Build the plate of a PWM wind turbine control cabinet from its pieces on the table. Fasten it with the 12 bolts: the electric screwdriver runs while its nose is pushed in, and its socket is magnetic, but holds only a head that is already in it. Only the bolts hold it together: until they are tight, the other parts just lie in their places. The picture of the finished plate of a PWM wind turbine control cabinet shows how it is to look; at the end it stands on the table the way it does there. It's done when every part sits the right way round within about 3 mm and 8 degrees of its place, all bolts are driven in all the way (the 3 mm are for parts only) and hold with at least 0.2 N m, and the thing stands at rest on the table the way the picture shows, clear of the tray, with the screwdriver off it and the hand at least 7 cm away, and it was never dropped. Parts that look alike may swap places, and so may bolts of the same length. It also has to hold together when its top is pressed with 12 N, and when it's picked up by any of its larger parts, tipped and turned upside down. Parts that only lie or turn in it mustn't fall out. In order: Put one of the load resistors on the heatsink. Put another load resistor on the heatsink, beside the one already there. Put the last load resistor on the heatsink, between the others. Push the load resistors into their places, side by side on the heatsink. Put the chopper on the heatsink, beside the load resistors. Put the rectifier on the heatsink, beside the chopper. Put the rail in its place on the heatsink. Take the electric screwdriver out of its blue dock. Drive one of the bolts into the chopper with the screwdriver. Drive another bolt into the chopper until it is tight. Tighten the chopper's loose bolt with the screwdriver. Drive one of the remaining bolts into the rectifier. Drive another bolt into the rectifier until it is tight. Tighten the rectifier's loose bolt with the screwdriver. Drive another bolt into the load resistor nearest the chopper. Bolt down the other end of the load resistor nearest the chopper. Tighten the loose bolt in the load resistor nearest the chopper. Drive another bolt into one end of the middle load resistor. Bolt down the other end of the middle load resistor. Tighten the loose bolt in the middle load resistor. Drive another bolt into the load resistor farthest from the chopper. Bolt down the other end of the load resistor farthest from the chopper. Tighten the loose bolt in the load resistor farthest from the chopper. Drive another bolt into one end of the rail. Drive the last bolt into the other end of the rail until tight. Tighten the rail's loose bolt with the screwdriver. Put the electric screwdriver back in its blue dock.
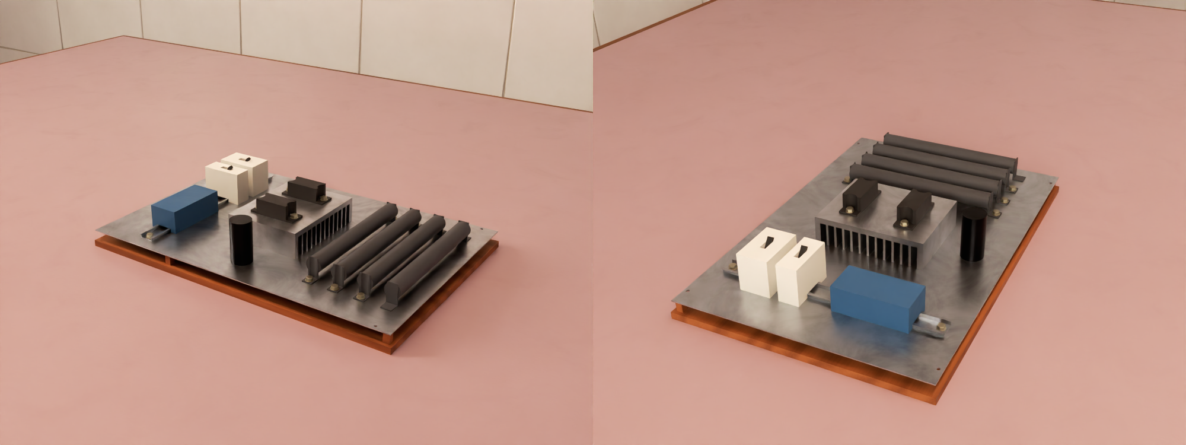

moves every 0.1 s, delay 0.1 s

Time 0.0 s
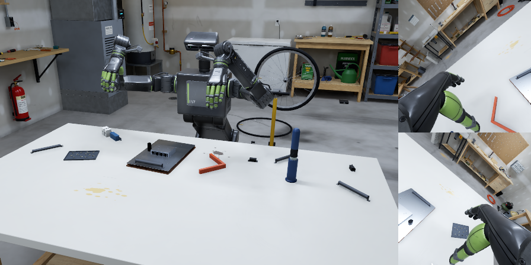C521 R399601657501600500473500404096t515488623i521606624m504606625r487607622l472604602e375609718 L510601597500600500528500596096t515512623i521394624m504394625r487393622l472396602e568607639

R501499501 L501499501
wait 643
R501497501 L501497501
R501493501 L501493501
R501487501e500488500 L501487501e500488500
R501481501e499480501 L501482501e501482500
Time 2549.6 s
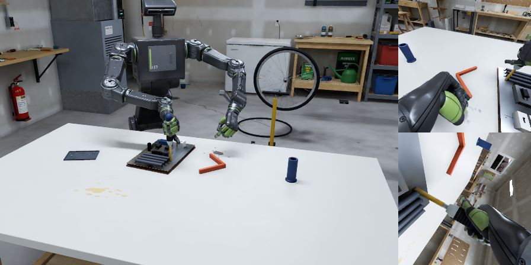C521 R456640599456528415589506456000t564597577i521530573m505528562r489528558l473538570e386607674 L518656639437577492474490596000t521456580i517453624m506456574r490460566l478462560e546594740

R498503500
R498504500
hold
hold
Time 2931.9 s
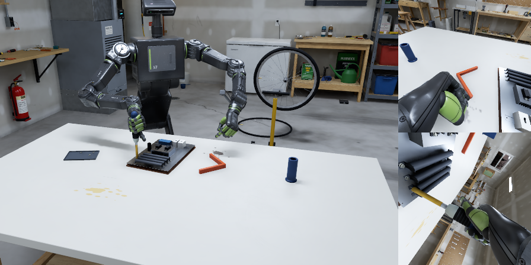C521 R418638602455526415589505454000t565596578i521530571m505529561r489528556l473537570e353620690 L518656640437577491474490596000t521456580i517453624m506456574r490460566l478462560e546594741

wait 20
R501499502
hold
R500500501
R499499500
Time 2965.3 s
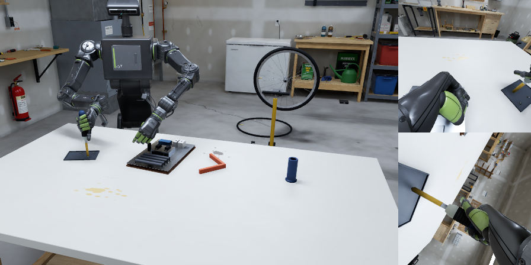C521 R352642621424527442562506422000t565596578i521530571m505529561r489528556l473537570e315628714 L422656623438577514509490599000t521456580i517453624m506456574r490460566l478462560e484594707

R502499493500482500500
R502499494500482500500
R501498494499483500500
R502498494499483500500
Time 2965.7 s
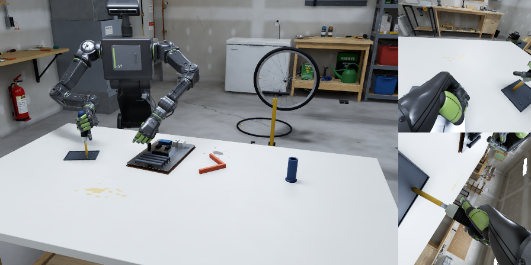C521 R354642617442527423581505441000t565596578i521530571m505529561r489528556l473537570e305625716 L422656623438577514509490599000t521456580i517453624m506456574r490460566l478462560e484594707

R503499494500482500500
R503499494500482500500
R503499495499483500500
R502499496499485500500
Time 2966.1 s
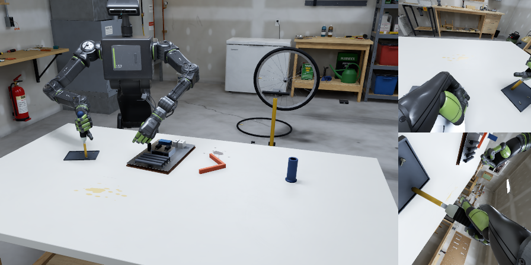C521 R356642614464527411593505464000t565596578i521530571m505529561r489528556l473537570e297619716 L422656623438577514509490599000t521456580i517453624m506456574r490460566l478462560e484594707

R502499497500488500500
R501499499500493500500
R501498500
R500497501500499500500
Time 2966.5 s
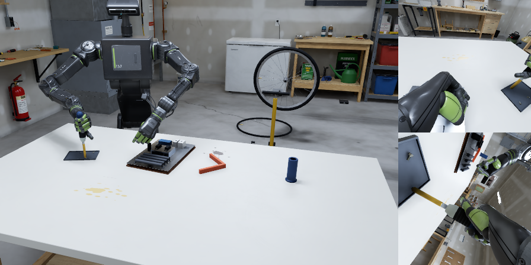C521 R358642612480527406598505481000t565597578i521530571m505529561r489528556l473537570e293615715 L422656623438577514509490599000t521456580i517453624m506456574r490460566l478462560e484594707

R500494501
R500492502
R500491502
R500491502
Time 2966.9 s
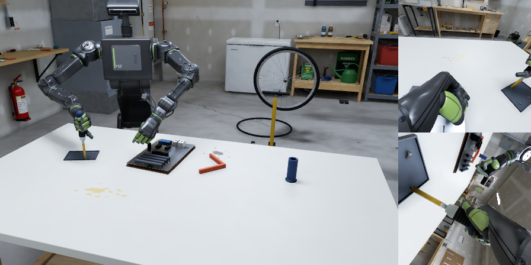C521 R358641612481527406598505481000t565596578i521530571m505529561r489528556l473537570e292614715 L422656622438577514509489599000t521456580i517453624m506456574r490460566l478462560e484594707

R501490501
R501492501
hold
hold
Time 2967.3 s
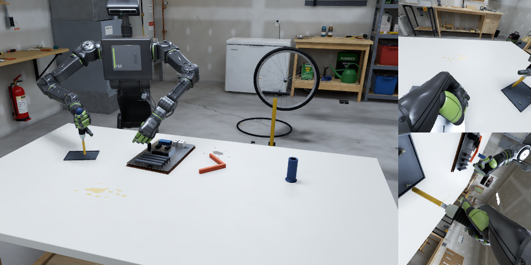C521 R358638612481527406598505482000t565596578i521530571m505529561r489528556l473537570e291612714 L422656623438577514509490599000t521456580i517453624m506456574r490460566l478462560e484594707

hold
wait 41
R498498502501504500500
R497498502501509500500
R497498502500513500500e511510498
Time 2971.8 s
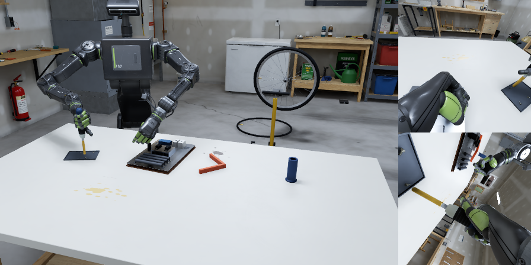C521 R357638612479527406598505479000t565596578i521530571m505529561r489528556l473537570e291612715 L422656623438577514509490599000t521456580i517453624m506456574r490460566l478462560e484594707

R496498503500516500500
R495498504500518500500
R495498505500518500500
R495499505500519500500
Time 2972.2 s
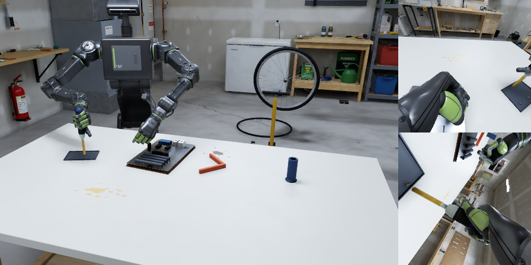C521 R355638613458527413591505458000t565596578i521530571m505529561r489528556l473537570e297617714 L422656623438577514509490599000t521456580i517453624m506456574r490460566l478462560e484594707

R496498504500519500500
R496498505501519500500
R496498506501519500500
R497498506500519500500
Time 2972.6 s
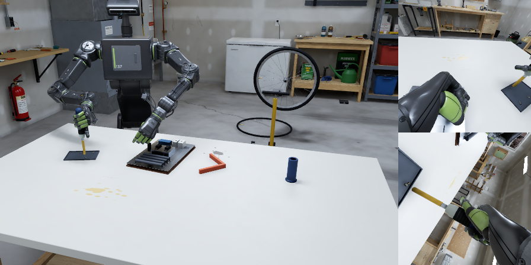C521 R352638615436527428575505435000t565596578i521530571m505529561r489528556l473537570e306622713 L422656623438577514509490599000t521456580i517453624m506456574r490460566l478462560e484594707

R497498506500519500500
R497498507500519500500
R497497507500519500500e527499490
R498498507500519500500
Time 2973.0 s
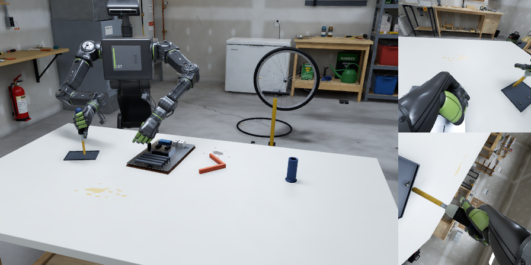C521 R349638619418527449554506416000t565596578i521530571m505529561r489528556l473537570e318625710 L422656623438577514509490599000t521456580i517453624m506456574r490460566l478462560e484594707

R498498507500519500500
R499498507500518500500
R499498507500518500500
R499499506500517499500
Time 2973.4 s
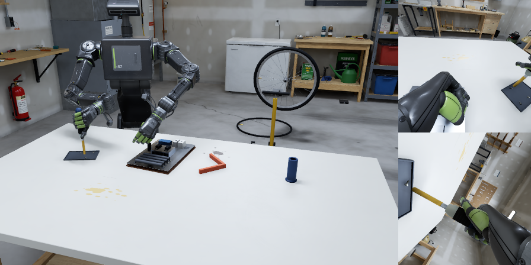C521 R348638622407526474528506404000t565596578i521530571m505529561r489528556l473537570e329624707 L422656623438577514509490599000t521456580i517453624m506456574r490460566l478462560e484594707

R499499506500516499500
R499499506500514500500
R499499505500510500500
R500498503500506499500
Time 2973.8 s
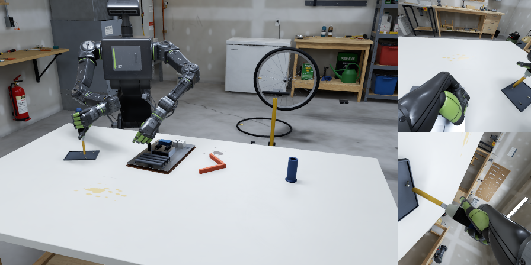C521 R348638626404526497504506400000t565596578i521530571m505529561r489528556l473537570e341621704 L422656622438577514509490599000t521456580i517453624m506456574r490460566l478462560e484594707

hold
R499498501
hold
hold
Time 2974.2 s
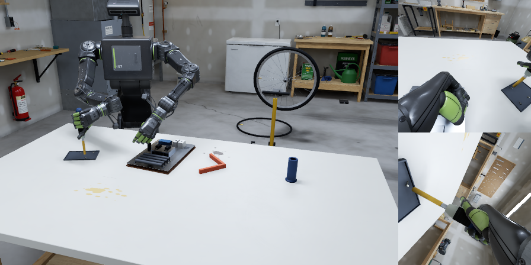C521 R348638626404526502499506400000t565596578i521530571m505529561r489528556l473537570e343620703 L422656623438577514509490599000t521456580i517453624m506456574r490460566l478462560e484594707

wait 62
R499500502
R499504502
R499506501
R499506501
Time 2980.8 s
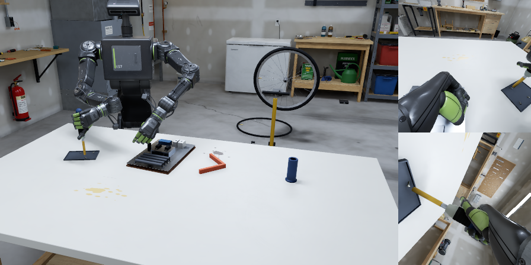C521 R348639626404527502499506400000t565596578i521530571m505529561r489528556l473537570e343620704 L422656623438577514509490599000t521456580i517453624m506456574r490460566l478462560e484594707

R499504501
R499502501
R499500501
R499500501
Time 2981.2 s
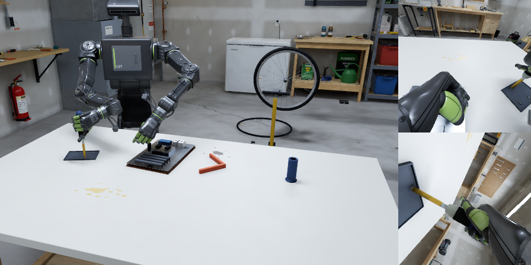C521 R348642626404526502499506400000t565596578i521530571m505529561r489528556l473537570e344621704 L422656623438577514509490599000t521456580i517453624m506456574r490460566l478462560e484594707

R500500502
hold
R500499501500498499500
R501499499500496499500
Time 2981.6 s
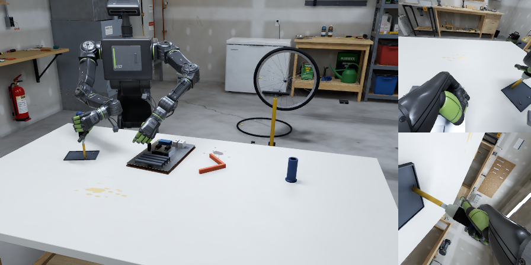C521 R348642626404527502499506400000t565596578i521530571m505529561r489528556l473537570e344621704 L422656623438577514509490599000t521456580i517453624m506456574r490460566l478462560e484594707

R504499498500493499500
R507499497500489500500
R509499495500486500500
R510500494500484499500
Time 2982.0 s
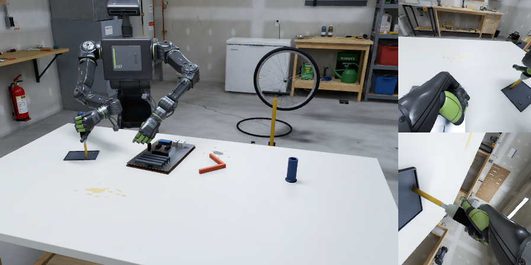C521 R350642625404527492510506401000t565596578i521530571m505529561r489528556l473537570e341623705 L422656623438577514509490599000t521456580i517453624m506456574r490460566l478462560e484594707

R510500495500483499500
R510499496500484500500
R508499497499488500500e487500501
R505499498499492500500
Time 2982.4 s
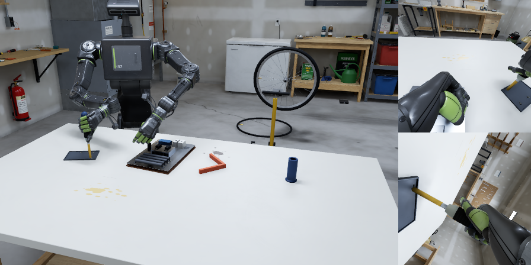C521 R355642621409527469534506406000t565596578i521530571m505529561r489528556l473537570e334625707 L422656623438577514509490599000t521456580i517453624m506456574r490460566l478462560e484594707

R503499498500495500500
hold
hold
hold
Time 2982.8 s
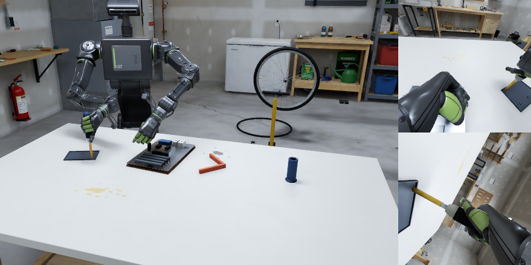C521 R357642619412527462541506409000t565596578i521530571m505529561r489528556l473537570e331625707 L422656623438577514509490599000t521456580i517453624m506456574r490460566l478462560e484594707

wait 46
R500498501500501500500
R501498501500503500500
R502498500
R501498499499502499500
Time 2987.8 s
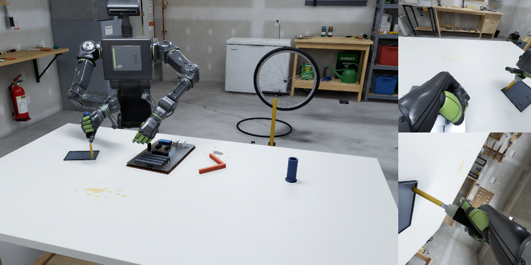C521 R358642620411527464539506408000t565596578i521530571m505529561r489528556l473537570e333624707 L422656623438577514509490599000t521456580i517453624m506456574r490460566l478462560e484594707

R501498499
R500497499500500500500
hold
hold
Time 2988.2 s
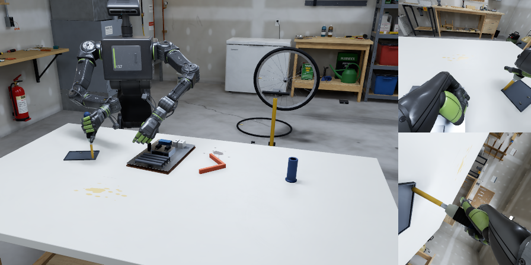C521 R358642619411527465538506408000t565596578i521530571m505529561r489528556l473537570e334624706 L422656623438577514509490599000t521456580i517453624m506456574r490460566l478462560e484594707

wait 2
R499497501
R499497502
R499496502
R499495502
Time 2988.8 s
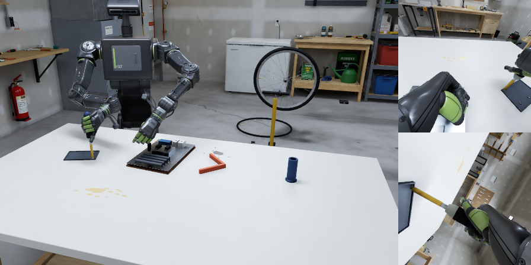C521 R358642619410527464538506408000t565596578i521530571m505529561r489528556l473537570e334624706 L422656623438577514509490599000t521456580i517453624m506456574r490460566l478462560e484594707

R499493502
R499492501
R499492501
R499492501
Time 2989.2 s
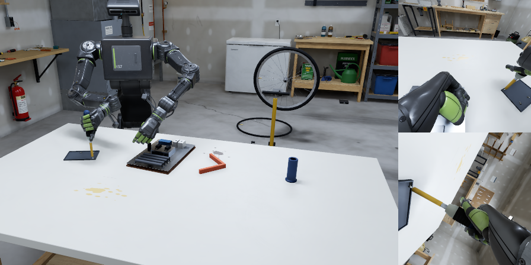C521 R358640619410527464538506408000t565596578i521530571m505529561r489528556l473537570e334624706 L422656623438577514509490599000t521456580i517453624m506456574r490460566l478462560e484594707

R499494501
R500496501
hold
hold
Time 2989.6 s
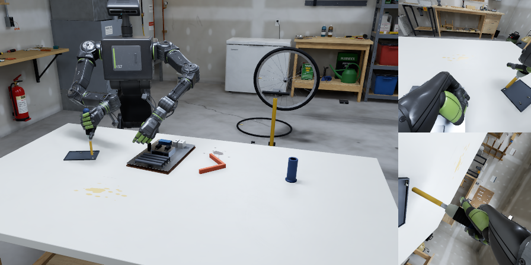C521 R358638619410527464538506408000t565596578i521530571m505529561r489528556l473537570e334623706 L422656623438577514509490599000t521456580i517453624m506456574r490460566l478462560e484594707

hold
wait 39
R496499503499500497500
R490500505497499493500
R485503507495498489500
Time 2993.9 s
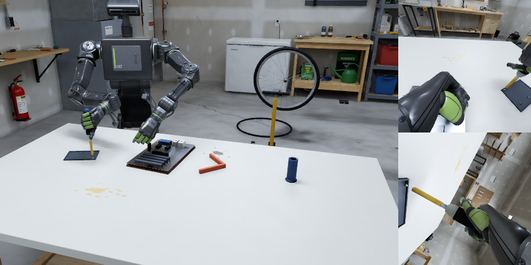C521 R358638619411528464538505408000t565596578i521530571m505529561r489528556l473537570e333623706 L422656622438577514509490599000t521456580i517453624m506456574r490460566l478462560e484594707

R480505508494498486500
R478507509494497484500
R478508509493497483500
R479510508493497483500
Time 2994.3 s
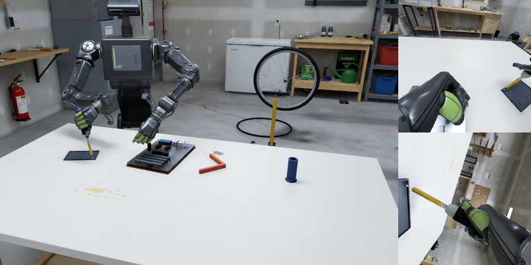C521 R350641622419541458541490409000t565596578i521530571m505529561r489528556l473537570e321628712 L422656623438577514510490599000t521456580i517453624m506456574r490460566l478462560e484594707

R480512508493497483500
R481514507493498482500
R482515506492498482500e476505521
R482516505492497483500
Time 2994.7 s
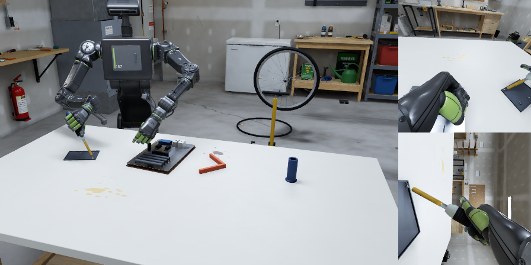C521 R342648624434556450539470413000t565596578i521530571m505529561r489528556l473537570e309632721 L422656623438577514509490599000t521456580i517453624m506456574r490460566l478462560e484594707

R483517505493497483500
R485518504493497483500
R486519503493497483500
R488520503493497484500
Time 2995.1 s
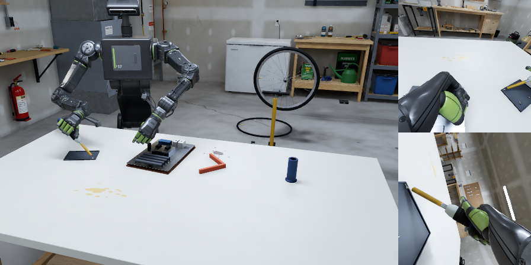C521 R336657625452565441533451419000t565596578i521530571m505529561r489528556l473537570e300634731 L422656623438577514509490599000t521456580i517453624m506456574r490460566l478462560e484594707

R489518502493498485500
R492516502494498487500
R495512502496498489500
R497507502498499493500
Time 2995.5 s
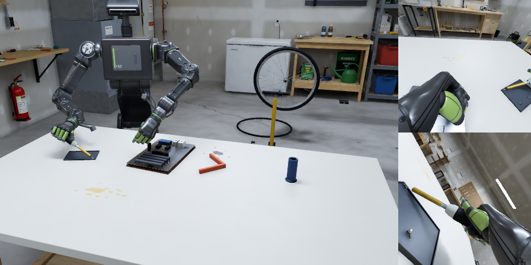C521 R332666625469567433523437426000t565596578i521530571m505529561r489528556l473537570e298638739 L422656623438577514509490599000t521456580i517453624m506456574r490460566l478462560e484594707

hold
hold
hold
hold
hold
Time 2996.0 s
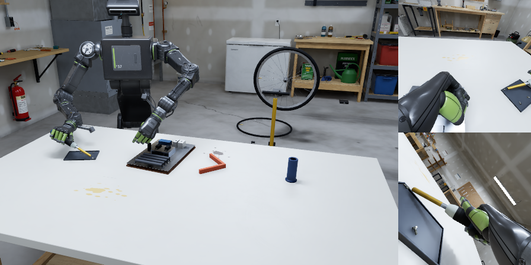C521 R331668626474568432520434427000t565596578i521530571m505529561r489528556l473537570e299639741 L422656623438577514509490599000t521456580i517453624m506456574r490460566l478462560e484594707

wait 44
R501499501
R503500501499500500500
R504501500
R504502501e504501497
R504501501500501499500
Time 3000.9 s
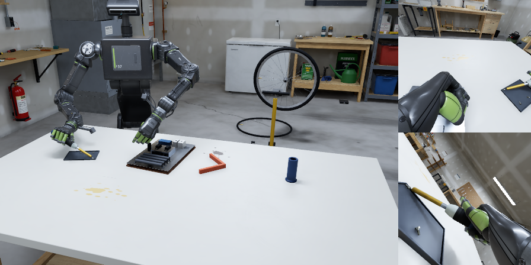C521 R332669625473567431520434428000t565596578i521530571m505529561r489528556l473537570e300639741 L422656623438577514509490599000t521456580i517453624m506456574r490460566l478462560e484594707

R503501501
R502501500
R501502499
R501501500
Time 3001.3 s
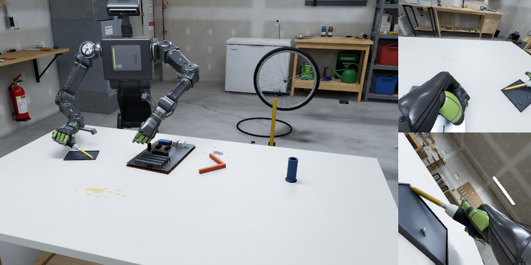C521 R333670625473567431519434428000t565596578i521530571m505529561r489528556l473537570e301640740 L422656623438577514509490599000t521456580i517453624m506456574r490460566l478462560e484594707

R501500500
hold
R502500499
R502500498
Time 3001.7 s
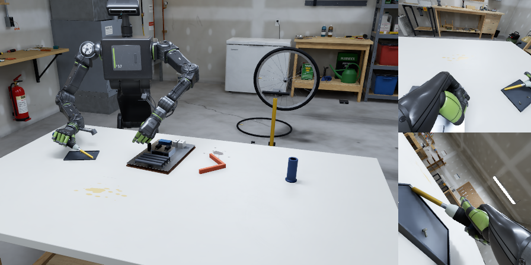C521 R334670625474568431519433428000t565596578i521530571m505529561r489528556l473537570e302640740 L422656623438577514509490599000t521456580i517453624m506456574r490460566l478462560e484594707

hold
hold
hold
hold
hold
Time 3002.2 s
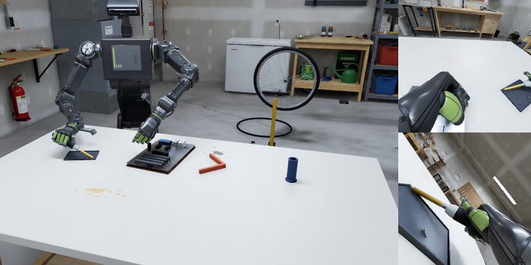C521 R334671624475568431519433428000t565596578i521530570m505529561r489528556l473537570e302640740 L422656623438577514510490599000t521456580i517453624m506456574r490460566l478462560e484594707

hold
hold
hold
hold
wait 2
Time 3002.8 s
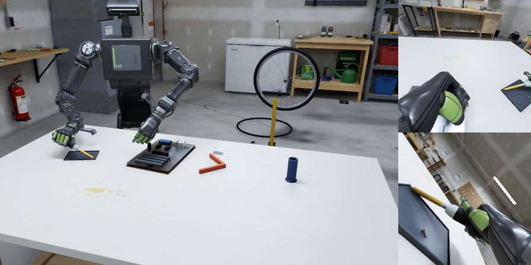C521 R334671624475568431519433428000t565596578i521530570m505529561r489528556l473537570e302640739 L422656623438577514509490599000t521456580i517453624m506456574r490460566l478462560e484594707

hold
hold
hold
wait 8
R501500501501502501500
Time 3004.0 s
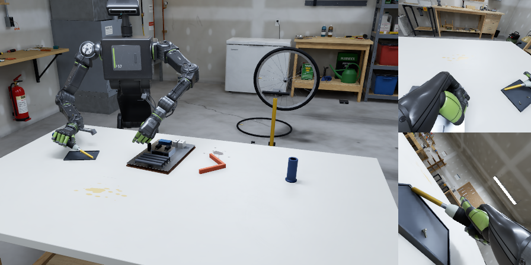C521 R334671624475568431519433428000t565596578i521530570m505529561r489528556l473537570e302640739 L422656623438577514509490599000t521456580i517453624m506456574r490460566l478462560e484594707

R501500502503504500500
R501501502506505500500
R501501502507505499500
R501501503508505499500i500500497
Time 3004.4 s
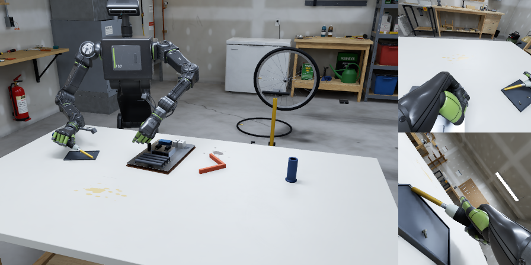C521 R334671625474572436515438423000t565596578i521530570m505529561r489528556l473537570e302640739 L422656623438577514509490599000t521456580i517453624m506456574r490460566l478462560e484594707

R501501503507505499500
R501500503506505500500
R502499504505504500500
R502499504504503500500
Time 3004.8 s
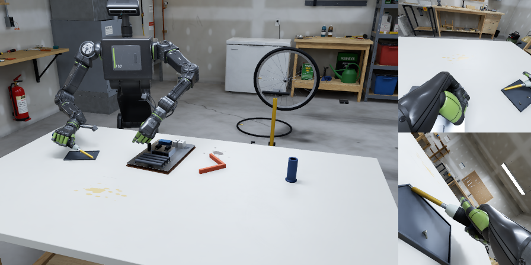C521 R334672627473578444510445417000t565596578i521530570m505529561r489528556l473537570e302639737 L422656623438577514509490599000t521456580i517453624m506456574r490460566l478462560e484594707

R501499503503503500500
R501499502503502500500
R502499501503502500500
R502500500503502500500
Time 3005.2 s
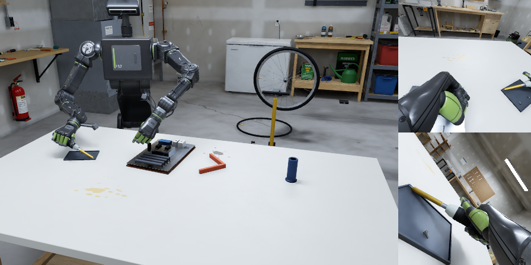C521 R334672628472581449507449415000t565597578i521530570m505529561r489528556l473537570e302639737 L422656623438577514509490599000t521456580i517453624m506456574r490460566l478462560e484594707

R502500501504502500500
R502500502506503499500
R502500503507505499500
R502500503507505499500
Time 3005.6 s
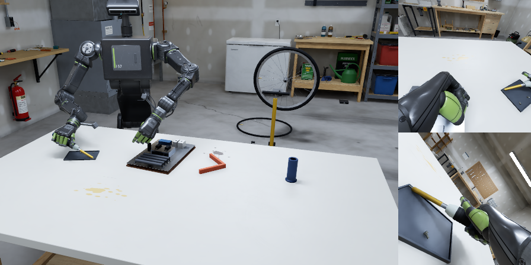C521 R334673628472585456503454411000t565596578i521530570m505529561r489528556l473537570e303638735 L422656623438577514509490599000t521456580i517453624m506456574r490460566l478462560e484594707

R502500503508505499500
R502500503507504499500
hold
hold
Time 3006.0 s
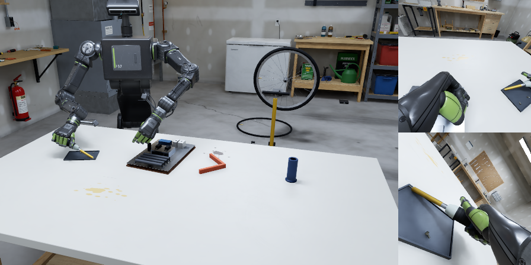C521 R334673630473590465497463407000t565596578i521530570m505529561r489528556l473537570e304638733 L422656623438577514509490599000t521456580i517453624m506456574r490460566l478462560e484594707

hold
hold
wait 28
R501500502503502500500
R501500503506504499500
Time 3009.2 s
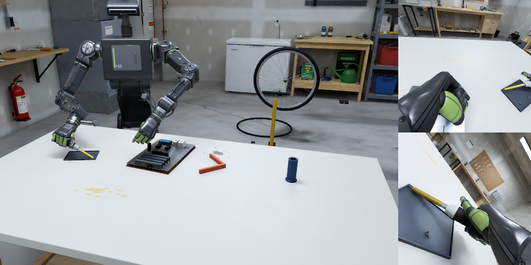C521 R334673630473590466497463407000t565596578i521530570m505529561r489528556l473537570e304638732 L422656623438577514509490599000t521456580i517453624m506456574r490460566l478462560e484594707

R501500503507505499500e504497490
R501500503508504499500
R501499502507504499500
R501499503507504499500
